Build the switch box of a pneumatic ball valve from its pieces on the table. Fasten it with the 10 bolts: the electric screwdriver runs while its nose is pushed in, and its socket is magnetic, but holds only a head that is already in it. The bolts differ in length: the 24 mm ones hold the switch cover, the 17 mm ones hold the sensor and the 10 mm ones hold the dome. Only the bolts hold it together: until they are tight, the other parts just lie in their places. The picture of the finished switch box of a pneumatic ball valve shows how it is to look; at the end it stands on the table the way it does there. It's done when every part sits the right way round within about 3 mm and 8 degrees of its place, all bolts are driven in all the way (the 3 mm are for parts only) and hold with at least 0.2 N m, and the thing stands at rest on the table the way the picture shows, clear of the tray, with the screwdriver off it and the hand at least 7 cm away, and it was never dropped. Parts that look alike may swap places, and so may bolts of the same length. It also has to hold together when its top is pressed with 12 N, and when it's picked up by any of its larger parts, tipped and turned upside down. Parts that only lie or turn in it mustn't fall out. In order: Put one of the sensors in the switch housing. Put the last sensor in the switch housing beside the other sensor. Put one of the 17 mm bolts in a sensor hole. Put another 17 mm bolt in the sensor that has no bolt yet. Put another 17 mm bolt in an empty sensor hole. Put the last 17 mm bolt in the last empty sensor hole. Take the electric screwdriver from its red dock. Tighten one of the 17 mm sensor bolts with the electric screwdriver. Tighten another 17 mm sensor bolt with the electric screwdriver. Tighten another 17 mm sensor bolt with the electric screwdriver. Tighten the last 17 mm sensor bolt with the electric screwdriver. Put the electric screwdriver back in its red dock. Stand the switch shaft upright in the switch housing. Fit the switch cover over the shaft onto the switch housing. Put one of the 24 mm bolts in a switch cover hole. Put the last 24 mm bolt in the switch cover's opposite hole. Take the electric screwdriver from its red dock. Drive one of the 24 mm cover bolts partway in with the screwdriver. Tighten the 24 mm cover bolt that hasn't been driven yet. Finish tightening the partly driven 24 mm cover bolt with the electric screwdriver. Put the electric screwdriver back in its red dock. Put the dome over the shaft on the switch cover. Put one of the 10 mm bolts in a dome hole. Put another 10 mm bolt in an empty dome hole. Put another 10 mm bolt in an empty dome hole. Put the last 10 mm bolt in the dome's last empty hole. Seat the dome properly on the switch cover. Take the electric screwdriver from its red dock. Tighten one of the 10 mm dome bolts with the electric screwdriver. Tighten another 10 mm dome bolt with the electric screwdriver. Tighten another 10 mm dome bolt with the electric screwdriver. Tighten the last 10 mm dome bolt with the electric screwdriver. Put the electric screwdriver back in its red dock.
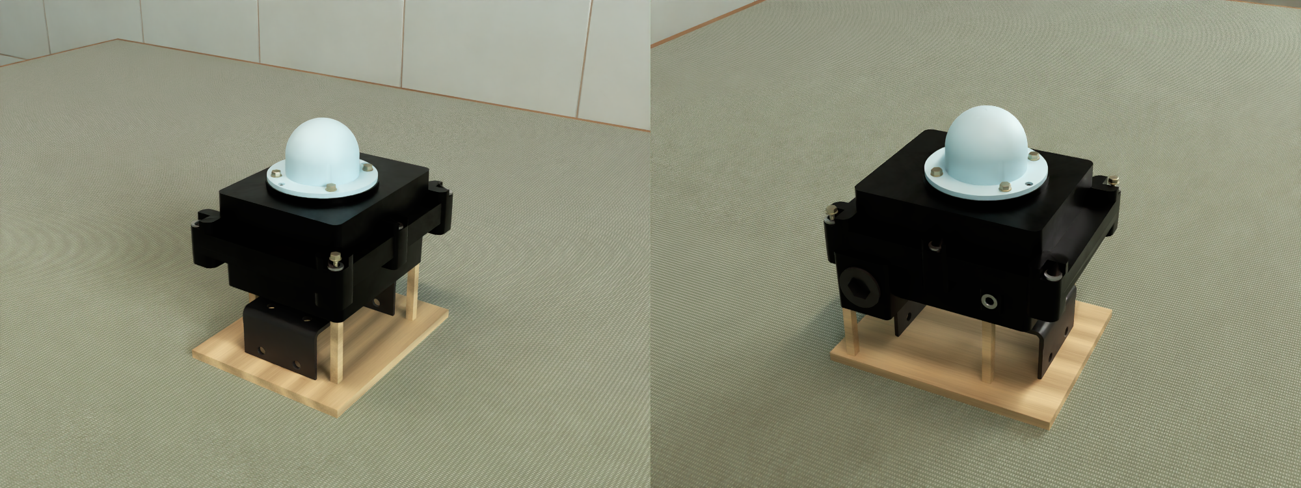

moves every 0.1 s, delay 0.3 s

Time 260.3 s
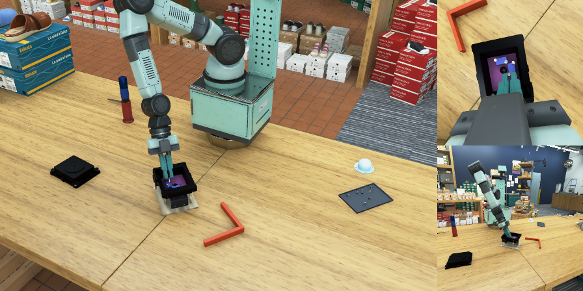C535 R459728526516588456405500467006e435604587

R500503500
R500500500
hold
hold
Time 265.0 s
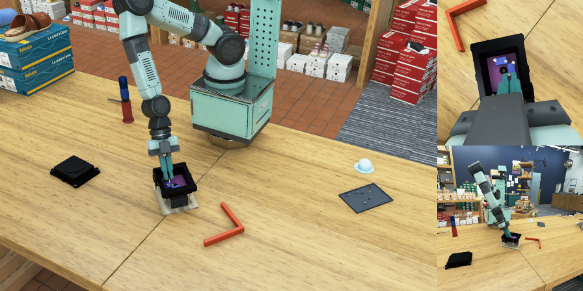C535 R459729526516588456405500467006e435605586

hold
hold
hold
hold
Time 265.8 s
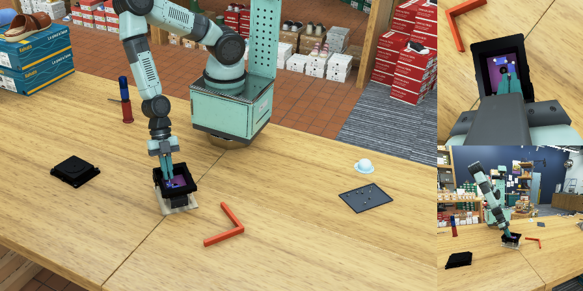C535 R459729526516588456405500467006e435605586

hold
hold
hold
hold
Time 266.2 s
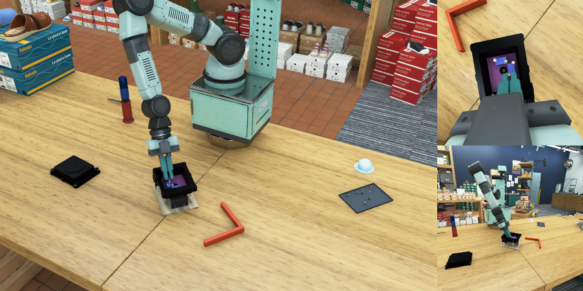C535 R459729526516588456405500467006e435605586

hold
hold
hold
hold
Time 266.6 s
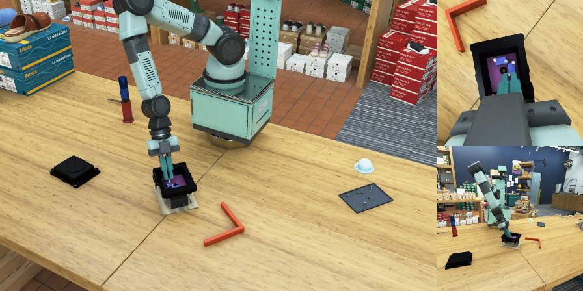C535 R459729526516588456405500467006e435605586

hold
hold
hold
hold
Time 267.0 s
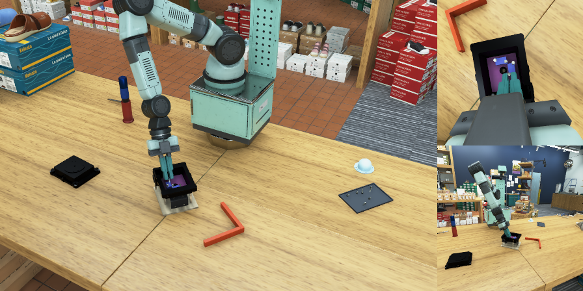C535 R459729526516588456405500467006e435605586

hold
hold
hold
hold
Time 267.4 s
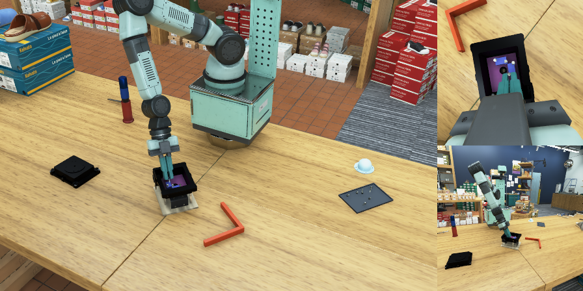C535 R459729526516588456405500467006e435605586

hold
hold
hold
hold
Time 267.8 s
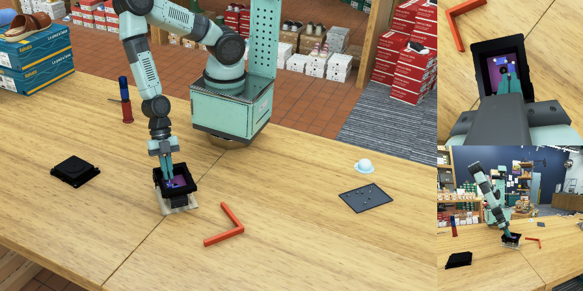C535 R459729526516588456405500467006e435605586

hold
hold
hold
hold
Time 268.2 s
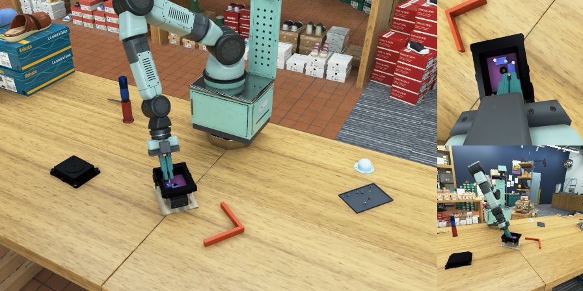C535 R459729526516588456405500467006e435605586

hold
hold
hold
R500499500500500500514
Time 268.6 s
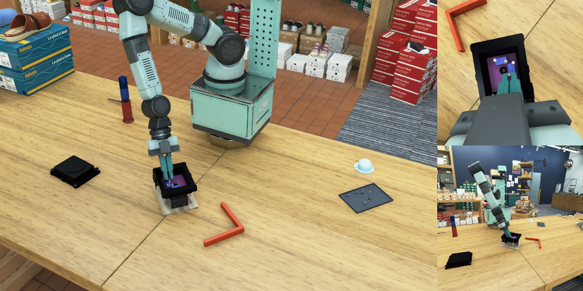C535 R459729526516588456405500467006e435605586

R500499500500500500504
hold
hold
hold
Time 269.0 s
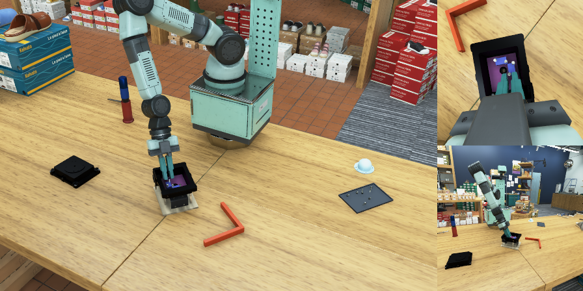C535 R459729526516588456405500467020e435604587

hold
hold
R500497500
R500494500
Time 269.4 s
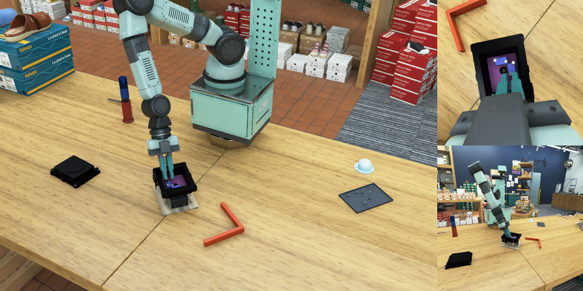C535 R459729526516588456405500467010e435604587

R498490501
R494486503501501500500
R487484507502502501500
R478484513502504501500
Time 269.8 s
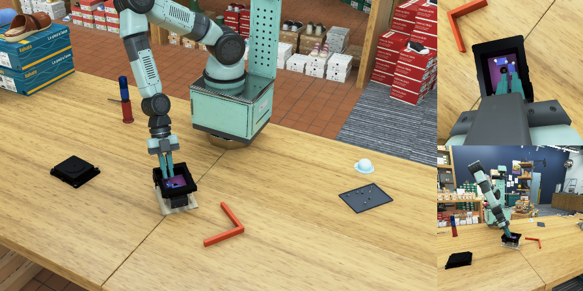C535 R459726526515588455405500467010e436602588

R468486520503507501500
R461487526505508501540
R460488530505508501540
R461489534505509501540
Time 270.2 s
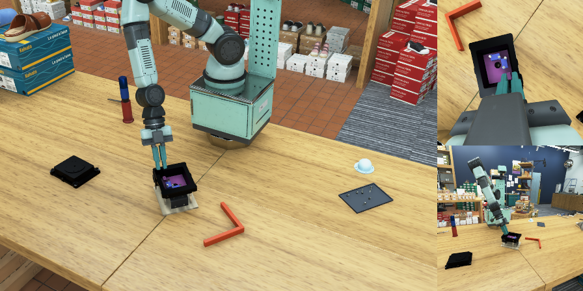C535 R450719532511590458404500474010e439595595

R462490537505509501537
R462490539506509501500
R464490541506509501500
R465490545506509500500
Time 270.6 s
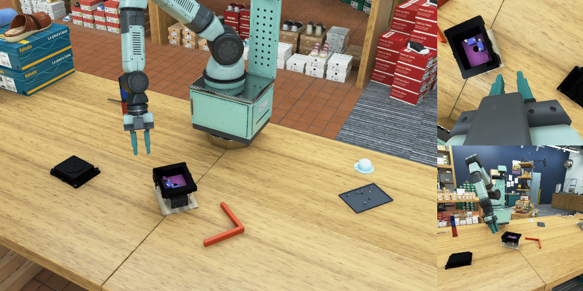C535 R433715546505593463401500486044e441589606

R468490545505509500500
R471490546505509500500
R474490546506509500500
R475490549506510500500
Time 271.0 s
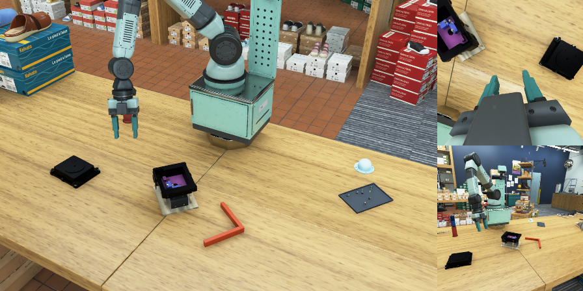C535 R418710565500596471400500500052e444584615

R480491549505509499500e510492511
R482490552506509499500
R485488550506509499500
R488487551505509499500
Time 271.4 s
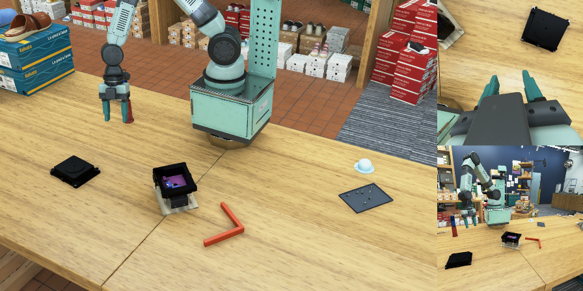C535 R408706586497598478401500514052e448581622

R491487551505509499500
R494487552506509499500
R497487553506509499500
R500488553505509498500
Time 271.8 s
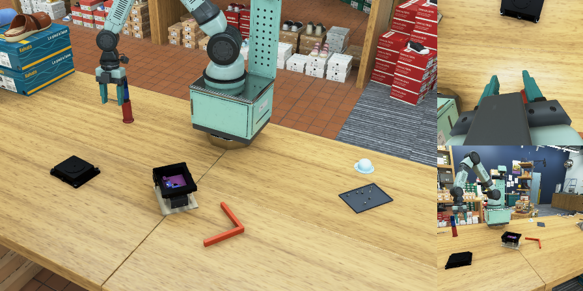C535 R402700608496599486404500527052e453578627

R503489553505509498500
R505491552505508498500
R506495546504507498500
R505501536503506498500
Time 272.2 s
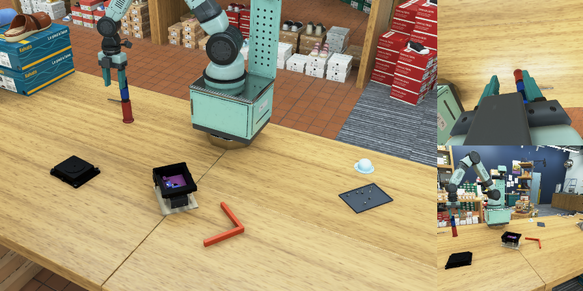C535 R402695631498600494408500540052e457575632

R503507523503504499500
R502510512502502499500
R501509505
R500507501
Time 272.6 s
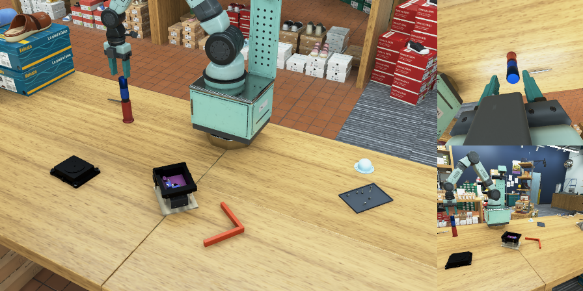C535 R404695646500600499412500548052e458576636

hold
hold
hold
hold
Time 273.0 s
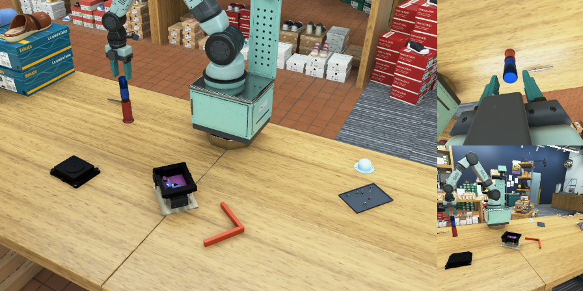C535 R404698648500600500412500548052e455577636

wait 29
R500504500
R500509499
R500517499
R499524500
R500528500
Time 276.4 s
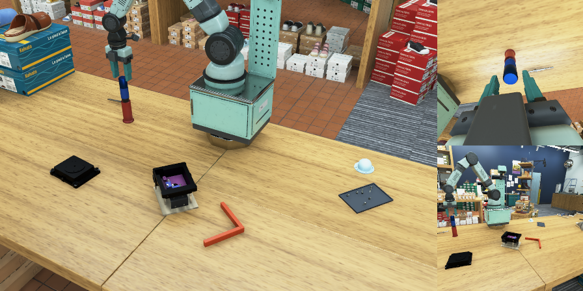C535 R404699648500600500412500548052e455577636

R500530499500500500494
R501527499
R501521501
R500513501
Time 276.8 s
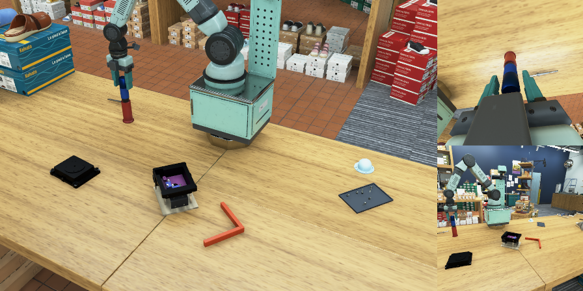C535 R404711647500600500412500548052e447584638

R500507501
R500503500
hold
hold
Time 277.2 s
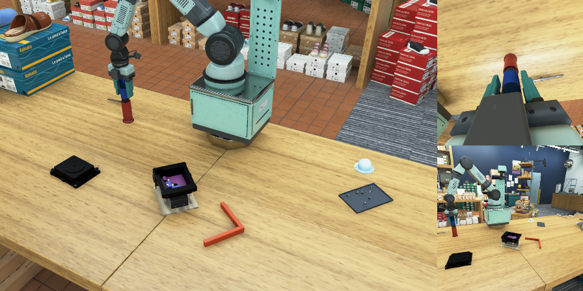C535 R404718647500600500412500548046e443588639

R500500500501500500460
R500500500501500500460
R500500500500500500460
R500499500500500500460
hold
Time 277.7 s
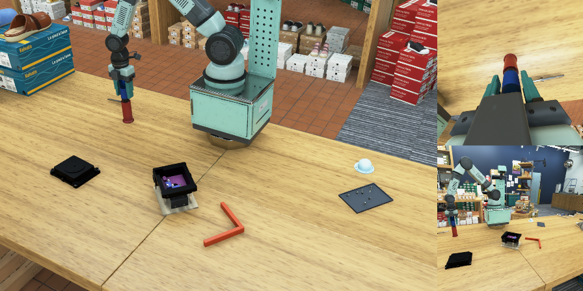C535 R404718647500600501412500548046e443588639

hold
hold
hold
hold
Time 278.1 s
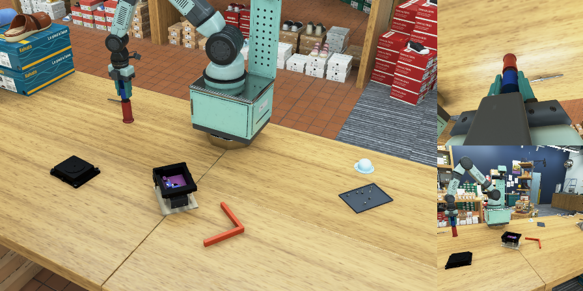C535 R404718647500600501412499548033e443588638

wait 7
R501499499
R501494500
R501487500
R500478500499500500500
R500469500
R500461500
R499456500
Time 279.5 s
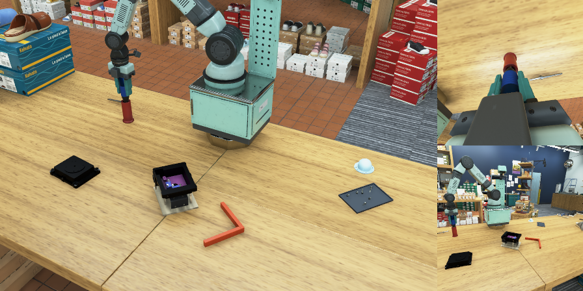C535 R404713647500600500412500548033e446585638

R498459500
R499467500
R500477499
R500485500
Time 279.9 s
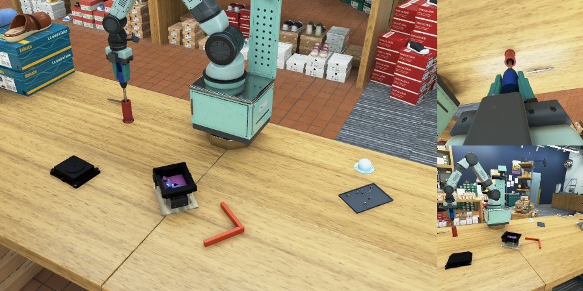C535 R404696647500600500412500548033e457576636

R500493500
hold
hold
hold
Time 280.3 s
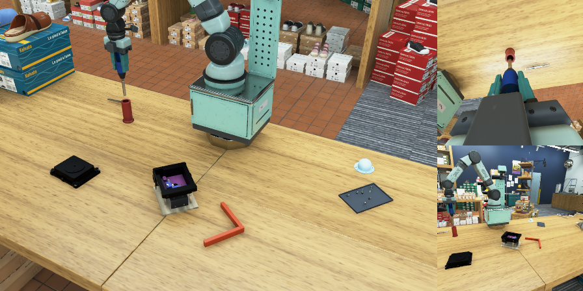C535 R404689647500600500412500548033e461573635

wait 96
R500499498
R499499493500499500500
R497498485500498500500
R494499475500496500500
R493500466500494500500
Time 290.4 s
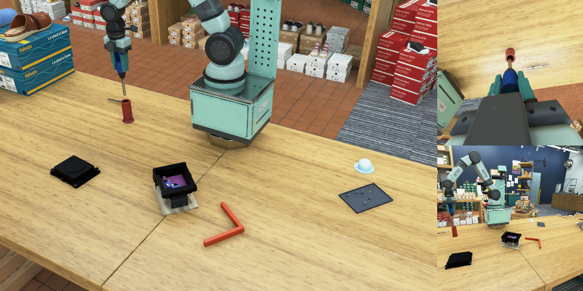C535 R404689647500600500412500548033e461573634

R493501456500493500500
R494500450500492500500
R496499448500492500500
R499498449499492500500
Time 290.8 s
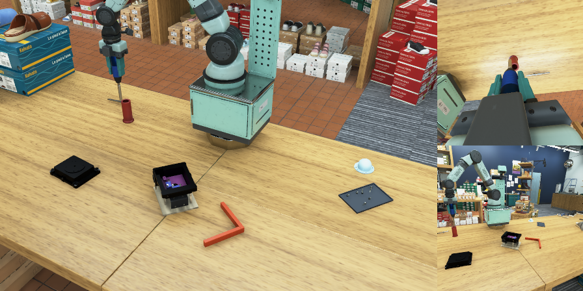C535 R401689632500600500409500541033e459573629

R502499448499492500500
R505499449500492500500
R508499448500492500500e500500483
R511499448500492500500
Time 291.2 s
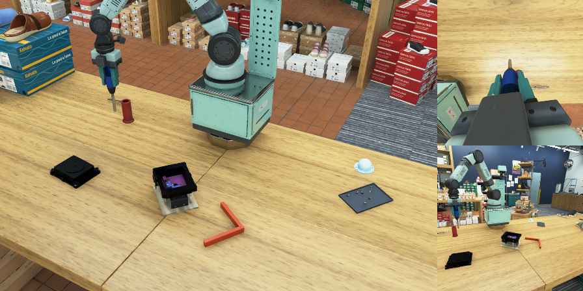C535 R401689609500600500404500529033e458574620

R515498450500492500500
R518498450499492500500
R520498452499492500500
R522498452500492500500
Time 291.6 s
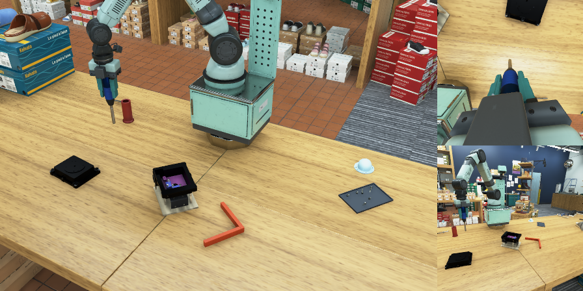C535 R404689590500600500402500519033e458574614

R524499454500492500500
R526499456500492500500
R530499456500492500500
R532499457499492500500
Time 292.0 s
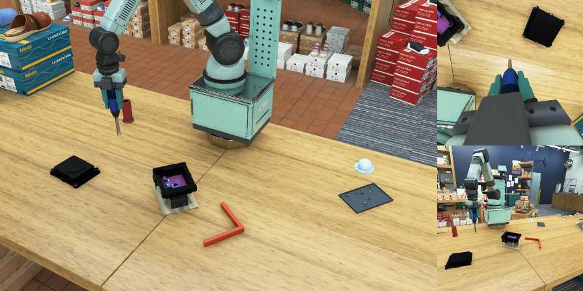C535 R415689567500600500400500506033e461574604

R534499458499492500500
R536499461500492500500
R538499463500492500500
R540499465500492500500
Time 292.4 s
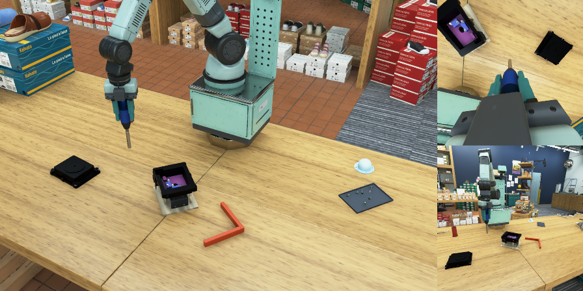C535 R428689549500600500400500494033e465574596

R541498468500492500500
R540499472500492500500
R538499476500493499500
R532499481500494499500
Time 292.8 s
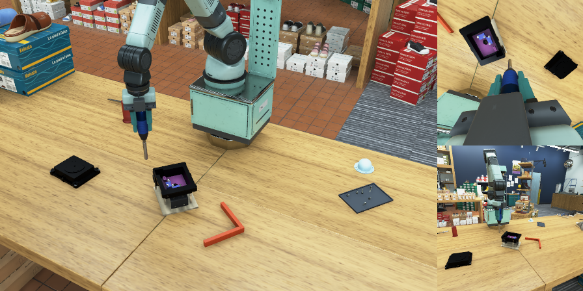C535 R445688533500600500402500482033e470574588

R522499487500496500500
R513499492499498500500
R506499496
hold
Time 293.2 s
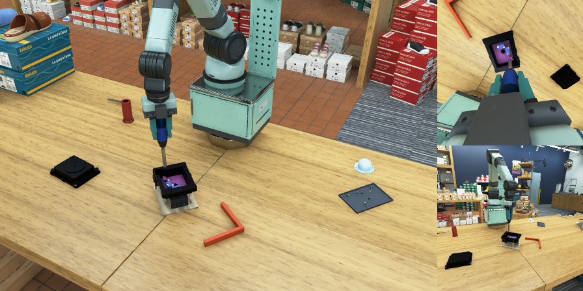C535 R459688525500600500404500473033e474575583

hold
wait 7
R500499500501500500500
hold
hold
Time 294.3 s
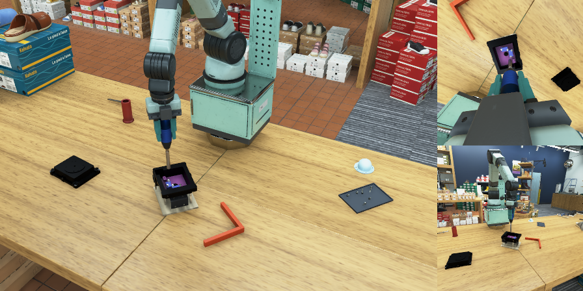C535 R460688524500600499404500472033e475575583

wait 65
R500502500
R499509499
R498516499
R498523499
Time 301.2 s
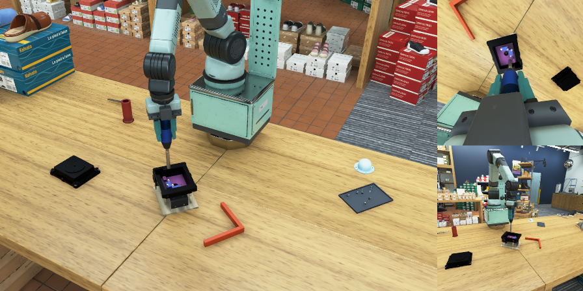C535 R460689524500600500404500472033e475575582

R498523499
R498515499
R499508500
R500504500
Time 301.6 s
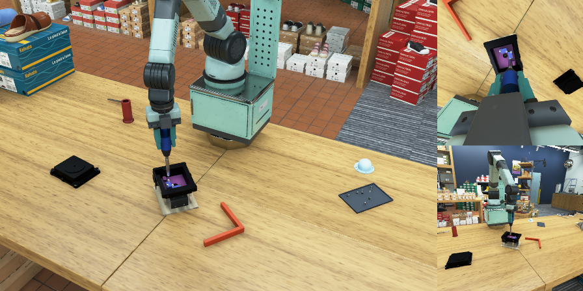C535 R459698524500600500404500472033e472579577

R500502500
hold
hold
hold
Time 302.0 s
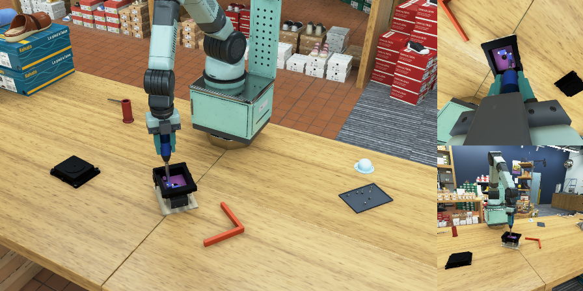C535 R459700523500600500404500472033e471580576

hold
hold
hold
hold
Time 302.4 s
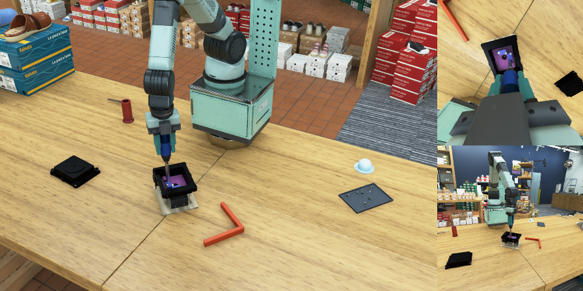C535 R459700523500600500404500472033e471580576

hold
hold
hold
hold
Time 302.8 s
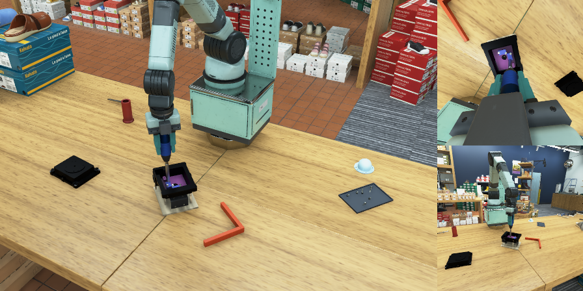C535 R459700523500600500404500472033e471580576

hold
R499500500
R500500499
hold
hold
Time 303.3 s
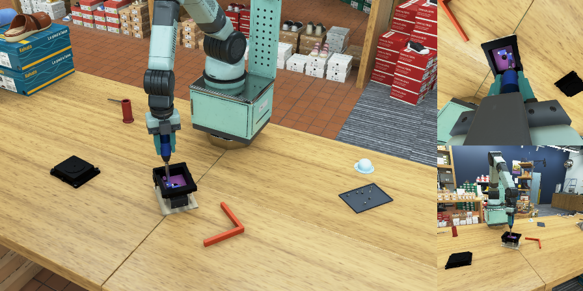C535 R459700523500600500404500472033e471580576

R500500501
R500500502
hold
hold
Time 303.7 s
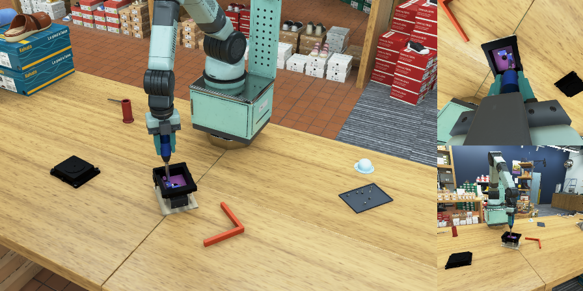C535 R459700523500600500404500472033e471580576

R500500499
hold
R501501499
hold
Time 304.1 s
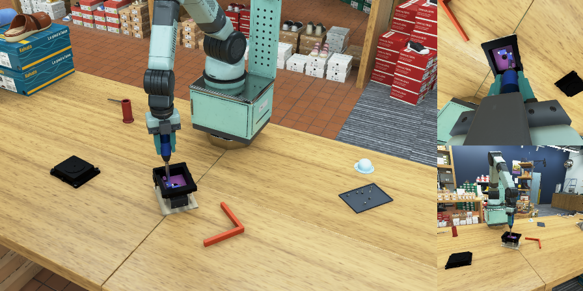C535 R459700524500600500404500472033e471580576

hold
R500501501
R500501502
hold
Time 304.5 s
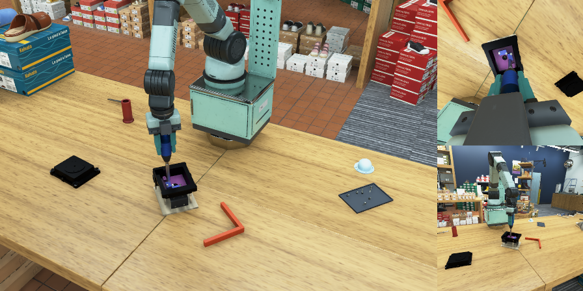C535 R460700523500600500404500472033e471580576

R499501500
hold
hold
R500501500
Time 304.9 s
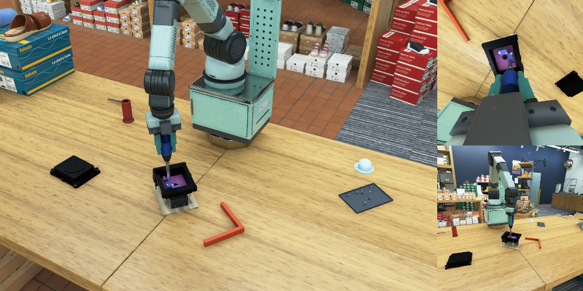C535 R460700524501600500404501472033e471580576

hold
hold
hold
hold
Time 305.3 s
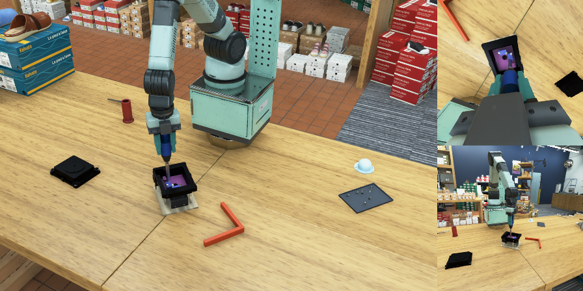C535 R459700523500600500404500472033e471580576

hold
hold
R501500501
hold
